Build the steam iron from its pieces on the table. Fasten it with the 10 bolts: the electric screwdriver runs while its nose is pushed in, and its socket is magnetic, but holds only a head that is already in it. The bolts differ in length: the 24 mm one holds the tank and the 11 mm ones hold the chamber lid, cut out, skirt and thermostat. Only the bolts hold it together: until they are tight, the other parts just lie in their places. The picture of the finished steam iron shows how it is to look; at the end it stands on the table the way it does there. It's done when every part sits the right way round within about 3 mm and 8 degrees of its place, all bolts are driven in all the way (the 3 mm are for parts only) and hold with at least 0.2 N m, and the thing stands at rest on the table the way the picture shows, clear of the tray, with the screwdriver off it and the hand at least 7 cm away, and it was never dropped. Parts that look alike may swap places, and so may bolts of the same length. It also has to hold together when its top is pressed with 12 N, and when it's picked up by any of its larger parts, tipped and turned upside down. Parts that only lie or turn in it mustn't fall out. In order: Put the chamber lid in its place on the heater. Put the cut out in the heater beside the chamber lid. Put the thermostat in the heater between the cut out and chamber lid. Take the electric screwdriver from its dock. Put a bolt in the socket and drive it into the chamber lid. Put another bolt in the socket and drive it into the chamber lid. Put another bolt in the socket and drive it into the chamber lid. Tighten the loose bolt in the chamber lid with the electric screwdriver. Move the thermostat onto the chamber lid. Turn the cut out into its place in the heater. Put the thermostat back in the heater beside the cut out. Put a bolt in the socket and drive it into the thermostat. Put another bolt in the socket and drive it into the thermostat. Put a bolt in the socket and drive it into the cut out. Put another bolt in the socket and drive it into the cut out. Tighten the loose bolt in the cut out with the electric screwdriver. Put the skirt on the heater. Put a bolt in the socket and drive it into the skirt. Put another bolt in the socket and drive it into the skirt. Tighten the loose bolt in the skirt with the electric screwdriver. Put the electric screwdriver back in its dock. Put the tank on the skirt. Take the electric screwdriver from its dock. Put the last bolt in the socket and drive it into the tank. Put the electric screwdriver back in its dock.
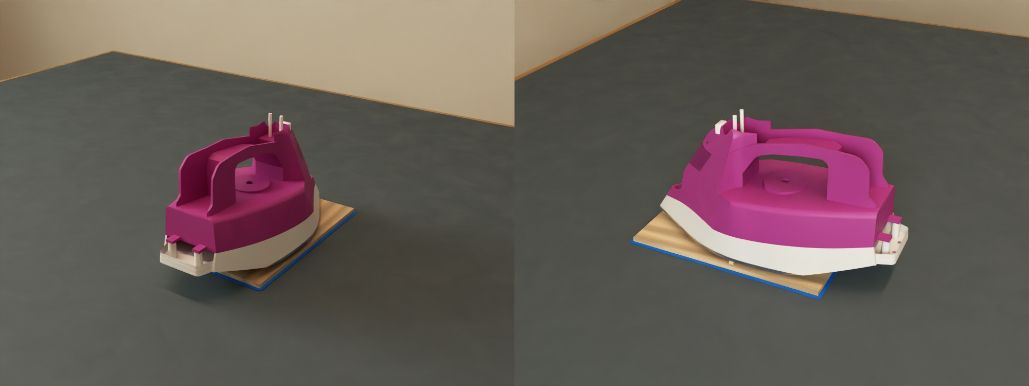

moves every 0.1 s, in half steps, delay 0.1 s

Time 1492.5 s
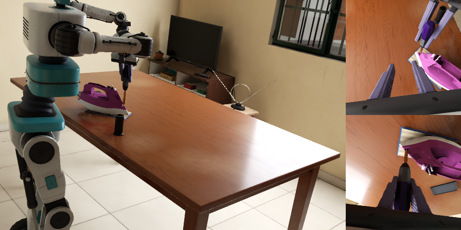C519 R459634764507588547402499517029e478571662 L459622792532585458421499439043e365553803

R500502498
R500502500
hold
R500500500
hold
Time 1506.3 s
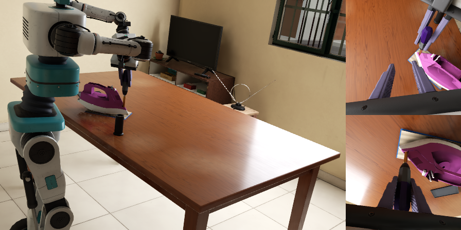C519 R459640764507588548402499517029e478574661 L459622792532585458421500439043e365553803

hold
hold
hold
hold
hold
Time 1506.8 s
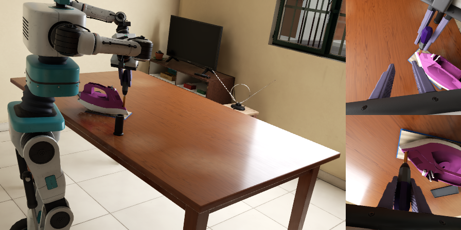C519 R459640764507588548402499517029e478574661 L459622792532585458421500439043e365553803

hold
hold
hold
hold
hold
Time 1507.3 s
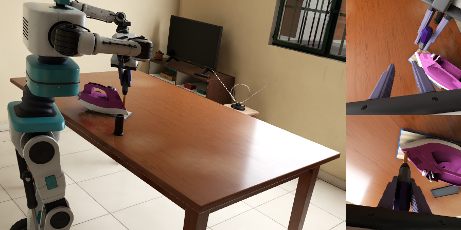C519 R459640764507588548402499517029e478574661 L459622792532585458421500439043e365553803

hold
hold
hold
hold
hold
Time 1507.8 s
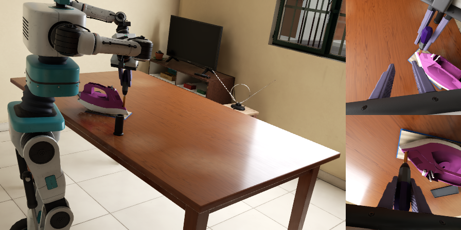C519 R459640764507588548402499517029e478574661 L459622792532585458421500439043e365553803

hold
hold
hold
hold
hold
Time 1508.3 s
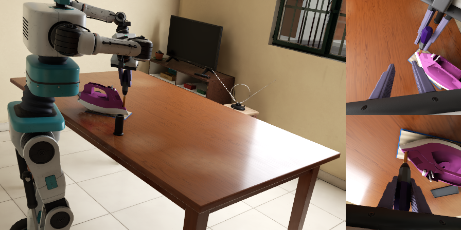C519 R459640764507588548402499517029e478574661 L459622792532585458421500439043e365553803

hold
hold
hold
hold
hold
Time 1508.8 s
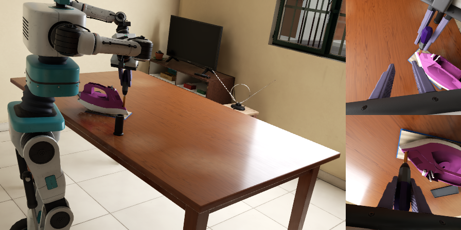C519 R459640764507588548402499517029e478574661 L459622792532585458421500439043e365553803

hold
hold
hold
hold
hold
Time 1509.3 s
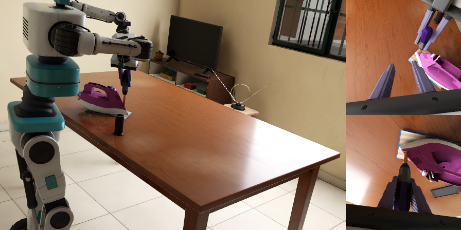C519 R459640764507588548402499517029e478574661 L459622792532585458421500439043e365553803

hold
hold
hold
hold
hold
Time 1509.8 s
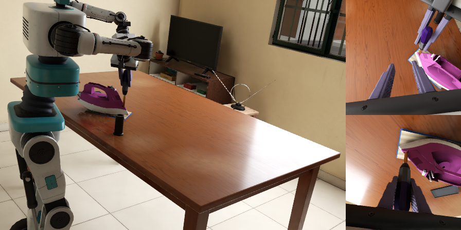C519 R459640764507588548402499517029e478574661 L459622792532585458421500439043e365553803

hold
R500506496
R500502496
R500500496
R500502496
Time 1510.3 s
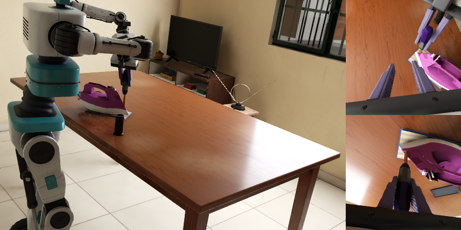C519 R458639764507588548402499517029e479574661 L459622792532585458421499439043e365553803

R500506496
R500510496
R502512496
R502514496
R502514496
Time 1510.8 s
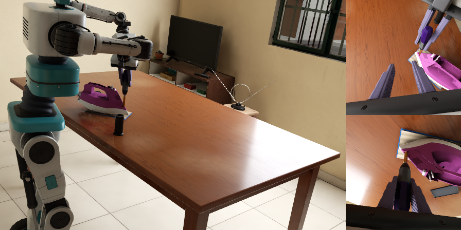C519 R458640764507588548401499517029e479574661 L459622792532585458421500439043e365553803

hold
hold
hold
hold
hold
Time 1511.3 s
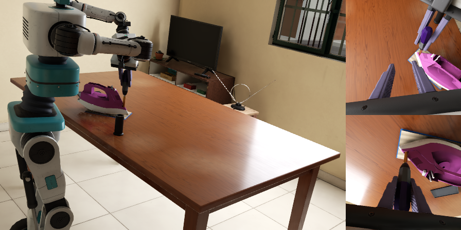C519 R459640764507588548401498517029e479574661 L459622792532585458421500439043e365553803

hold
hold
hold
hold
hold
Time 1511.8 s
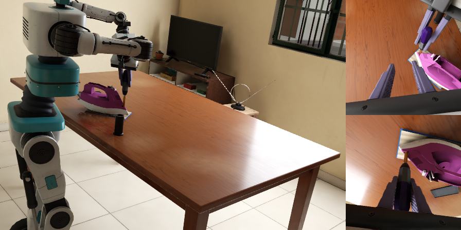C519 R459640764507588548401498517029e479574661 L459622792532585458421500439043e365553803

hold
hold
hold
hold
hold
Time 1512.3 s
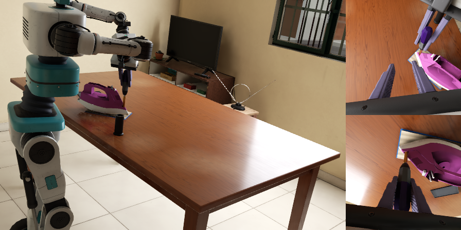C519 R459640764507588548401498517029e479574661 L459622792532585458421500439043e365553803

hold
hold
hold
hold
hold
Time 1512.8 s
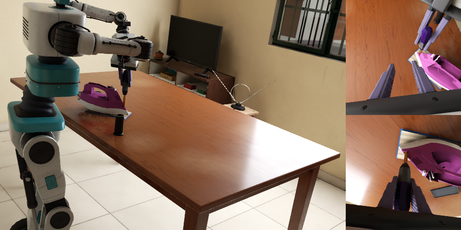C519 R459640764507588548401498517029e479574661 L459622792532585458421500439043e365553803

hold
hold
hold
hold
hold
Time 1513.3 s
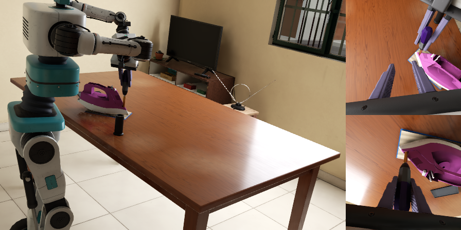C519 R459640764507588548402498517029e479574661 L459622792532585458421500439043e365553803

hold
hold
hold
hold
hold
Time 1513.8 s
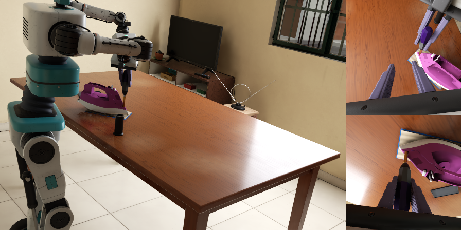C519 R459640764507588548402498517029e479574661 L459622792532585458421500439043e365553803

hold
hold
hold
hold
hold
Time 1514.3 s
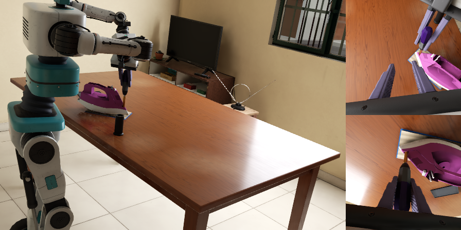C519 R459640764507588548402498517029e479574661 L459622792532585458421500439043e365553803

hold
hold
hold
hold
hold
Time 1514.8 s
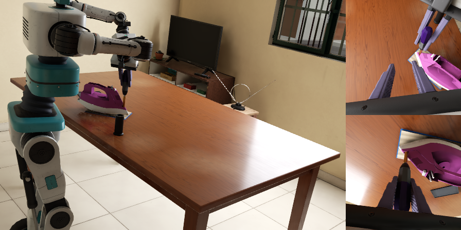C519 R459640764507588548402498517029e479574661 L459622792532585458421500439043e365553803

hold
hold
hold
hold
R500504498
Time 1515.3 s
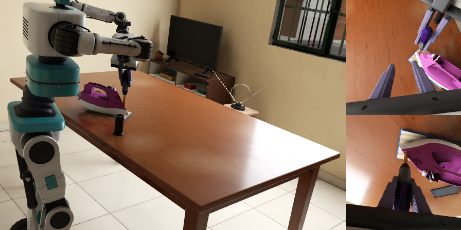C519 R459640764507588548401498517029e479574661 L459622792532585458421500439043e365553803

R500494498
R502478500
R502460500
R502436500
R498432502
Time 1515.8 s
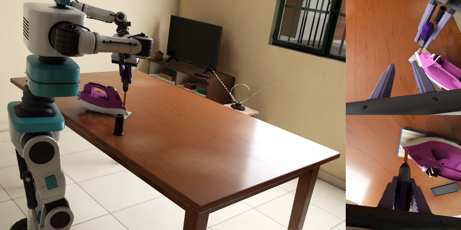C519 R459634764507588546402499517029e478571662 L460622792532585458421499439043e365554803

R500442502
R500458502
R500476502
hold
R500498500 L500500500
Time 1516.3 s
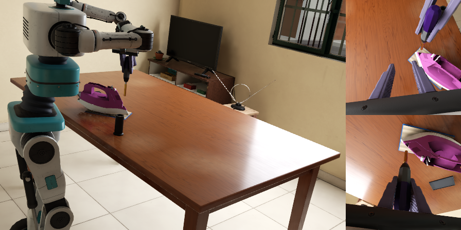C519 R459623764507588546402499517029e478564662 L459622792532585458421499439043e365553803

hold
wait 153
R500498496500504502500
R499498488499510508500
R500494476499518516500
R503492462496530524500
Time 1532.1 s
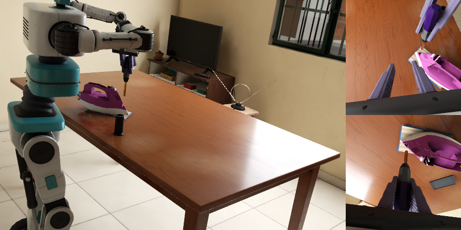C519 R459623763507589546402497521029e479565661 L459622792532585458421499439043e365553803

R502490450493542534500
R501488444491550539500
R501486442491554539500
R503486440489554539500
R503488440489554539500
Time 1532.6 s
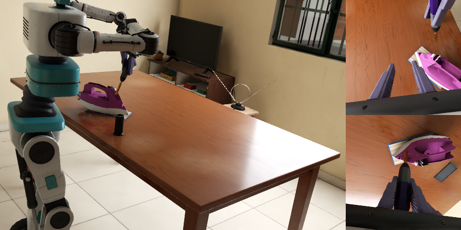C519 R459620750496591540423471558029e485566652 L460622792532585458421499439043e365553803

R503490440487554539500
R503492442485554537500
R503490444483554537500
R503488446483556537500
R503488446481556536500
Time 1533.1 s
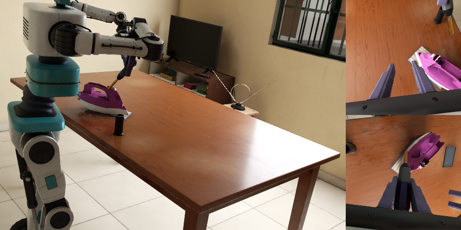C519 R460617734482592534475462589029e489569640 L459622792532585458421499439043e365553803

R501490446479556534500
R500490448477558534500
R500490450475560534500
R502490452475558534500
R502492454473558532500
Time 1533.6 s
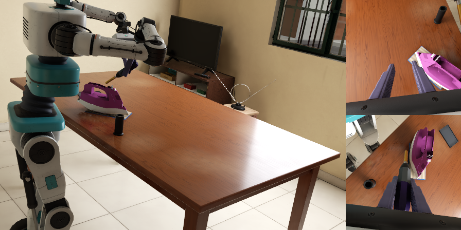C519 R460615719469590530537483591029e492570628 L459622792532585458421499439043e365553803

R500492456471558530500
R499492460472556528500
R499492464472552526500
R501494468470552523500
R501496470468554523500
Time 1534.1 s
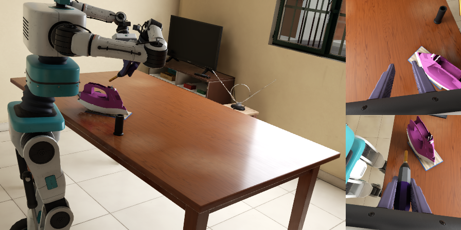C519 R460613708459587526578519559029e493570618 L459622792532585458421499439043e365553803

R500496472468554523500
R502498474466554521500
R502500476464554519500e499482484
R502500478464554519500 Le500502502
R502502480464554517500
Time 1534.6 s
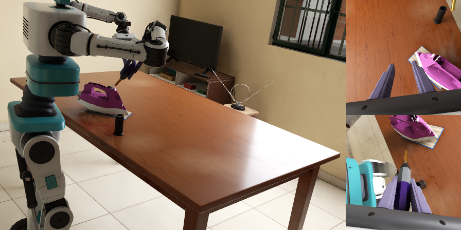C519 R461612701453586521588547503029e493567613 L460622792532585458421499439043e365553803

R502502482463554515500
R503500486461554513500
R501502488461554511500
R501502490461554509500
R501504490461554509500
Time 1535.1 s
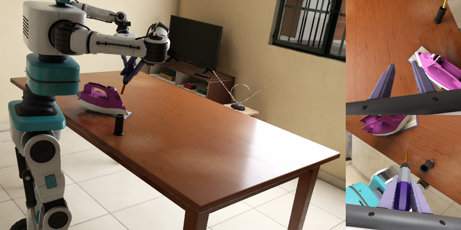C519 R461613697451586515567548444029e493563612 L459622792532585458421499439043e365554803

R501504492461556507500e499474506
R501504494461556505500
R501506494462554503500
R501508494462552503500
R500508496466548501500
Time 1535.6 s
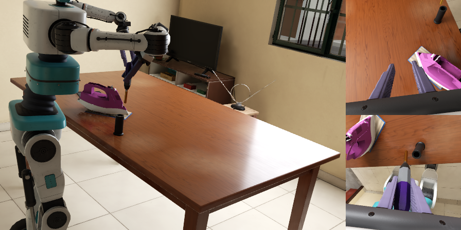C519 R461615695452587508524522406029e493558613 L459622792532585458421499439043e365553803

R500510498472538500500
R500510498482526498500
R500510498490514499500
R500508498
hold
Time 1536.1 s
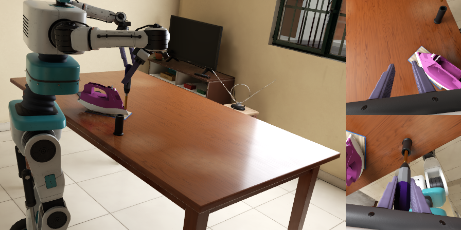C519 R462618694453588503494500400029e492555616 L459622792532585458421499439043e365553803

hold
hold
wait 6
R500492500 L500494500
hold
hold
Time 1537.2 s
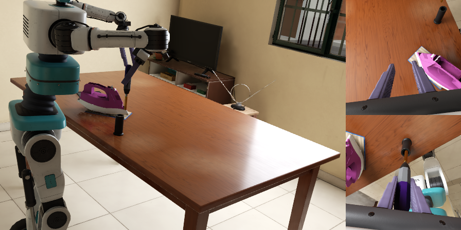C519 R462618694453588503494500400029e492555616 L460622792532585458421500439043e365553803

hold
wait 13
R498502500
R490506501
R482516502
R476526502
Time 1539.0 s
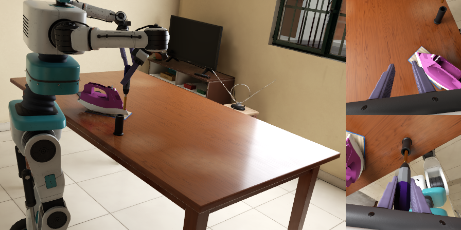C519 R460619694453588503493500400029e492555616 L460622792532585458421499439043e365553803

R478540502
R488550501
R496556500
R500560502
R500560502
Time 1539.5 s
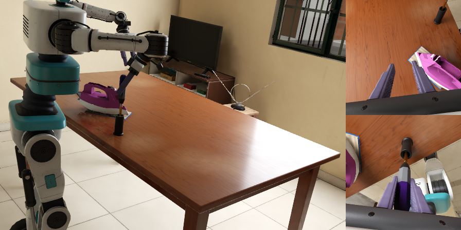C519 R456633695453588503494500400029e493561617 L460622792532585458421499439043e365553803

R500554502500502500500
R502544500
R504532500500500500500
R502522500
R500514498
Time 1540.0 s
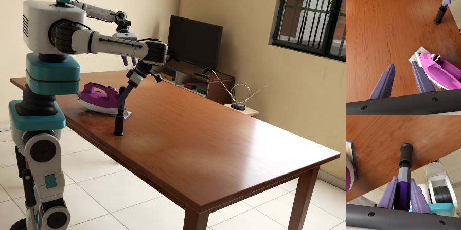C519 R457645695452588503493500400029e493568619 L460621792532585458421499439043e365553803

R500508498
hold
hold
hold
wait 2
R500500500500500498509
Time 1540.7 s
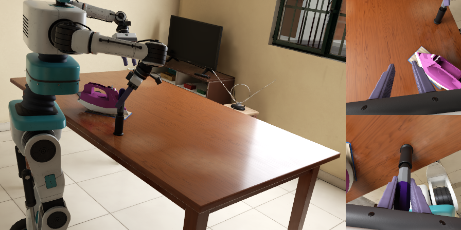C519 R456647695452588503493500400029e493569619 L459621792532585458421499439043e365553803

hold
R502500500500500500515
R502498500
hold
hold
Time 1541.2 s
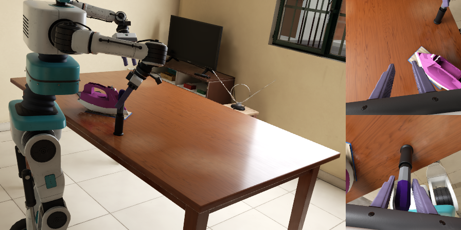C519 R457647695452588503493500400044e493569619 L460621792532585458421499439043e365553803

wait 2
R500496500
R506484499
R514472497
R522460498
R526450498
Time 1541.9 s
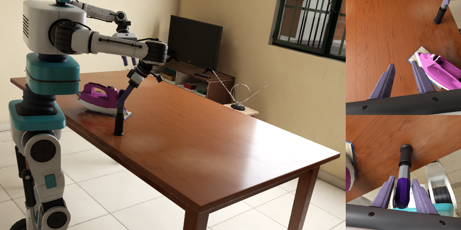C519 R458643695453588503493500400044e493568618 L459621792532585458421499439043e365553803

R528440500
R528434498
R522444498
R516462499
R508480499
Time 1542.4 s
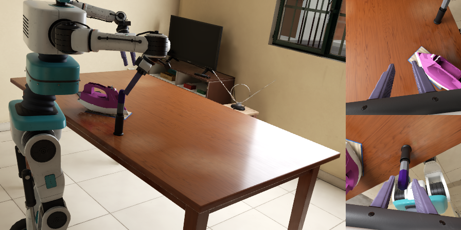C519 R465628694453588503493500400044e493561616 L459621792532585458421499439043e365553803

hold
R500500500
hold
hold
hold
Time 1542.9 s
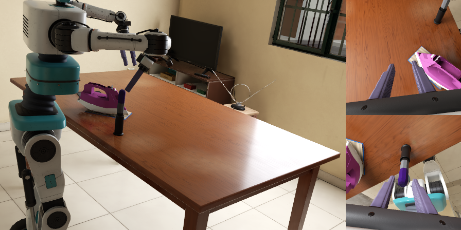C519 R466625694453588503493500400044e493559616 L459621792532585458421499439043e365553803

hold
hold
hold
hold
hold
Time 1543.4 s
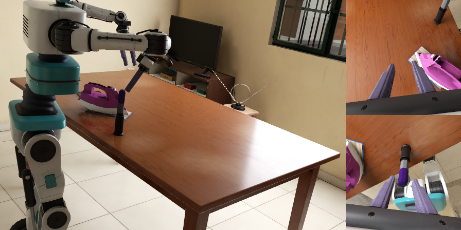C519 R466626694453588503493500400044e493559616 L459621792532585458421499439043e365553803

done
